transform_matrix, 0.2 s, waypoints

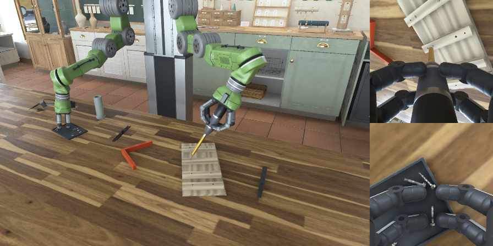R 523 -230 4, 7 -19 -98, -63 -77 10, 9, tips 18 -12 131, 18 13 131, -18 13 131, -18 -12 129. L 509 507 162, 21 -42 -88, 13 91 -40, 11, tips 19 14 130, 18 -13 130, -18 -11 130, -18 12 131. Base. Camera 1277 778 589, -80 -39 -46, -43 90 -1
right matrix: 0.774 -0.629 0.072 0.523 -0.608 -0.771 -0.189 -0.230 0.174 0.103 -0.979 0.004; gripper: 0.009; thumb: 0.018 -0.012 0.131; index: 0.018 0.013 0.131; middle: -0.018 0.013 0.131; ring: -0.018 -0.012 0.129
left matrix: -0.969 0.133 0.209 0.509 0.035 0.908 -0.418 0.507 -0.245 -0.397 -0.884 0.162; gripper: 0.011; thumb: 0.019 0.014 0.130; index: 0.018 -0.013 0.130; middle: -0.018 -0.011 0.130; ring: -0.018 0.012 0.131
base: 0.000 0.000 0.000

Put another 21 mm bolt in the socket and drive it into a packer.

right matrix: 0.775 -0.628 0.071 0.523 -0.608 -0.771 -0.189 -0.231 0.173 0.104 -0.979 0.003; gripper: 0.002; thumb: 0.018 -0.008 0.128; index: 0.018 0.008 0.128; middle: -0.018 0.008 0.128; ring: -0.018 -0.008 0.127
left matrix: -0.969 0.133 0.209 0.509 0.035 0.908 -0.417 0.508 -0.245 -0.397 -0.884 0.162; gripper: 0.000; thumb: 0.018 0.008 0.125; index: 0.021 -0.002 0.123; middle: -0.016 -0.002 0.125; ring: -0.016 0.000 0.123
